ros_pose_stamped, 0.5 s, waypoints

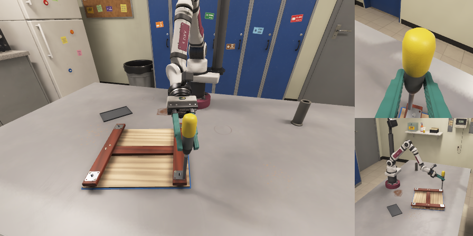R 563 88 163, 79 35 -50, 44 -90 7, 29. Camera 867 158 434, -81 -26 -52, -29 96 -2
pose: {position: {x: 0.5627, y: 0.0877, z: 0.1634}, orientation: {x: -0.840, y: -0.210, z: -0.494, w: 0.083}}
gripper: {position: 0.0290}

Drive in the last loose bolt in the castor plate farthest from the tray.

pose: {position: {x: 0.5630, y: 0.0865, z: 0.1625}, orientation: {x: -0.841, y: -0.206, z: -0.493, w: 0.091}}
gripper: {position: 0.0000}
